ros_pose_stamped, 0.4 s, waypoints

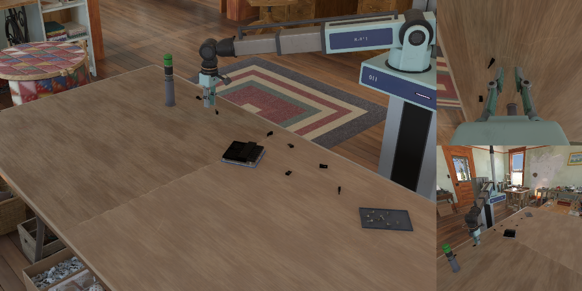R 503 -582 68, 1 0 -100, 98 21 1, 22. Base. Camera 1781 977 1040, -56 -66 -50, -76 65 -1
pose: {position: {x: 0.5026, y: -0.5822, z: 0.0677}, orientation: {x: 0.628, y: 0.778, z: 0.001, w: 0.005}}
gripper: {position: 0.0223}
base: {forward: 0.0000, left: 0.0000, turn_left: 0.000}

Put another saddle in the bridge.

pose: {position: {x: 0.4327, y: -0.7427, z: 0.0449}, orientation: {x: 0.687, y: 0.727, z: 0.000, w: 0.000}}
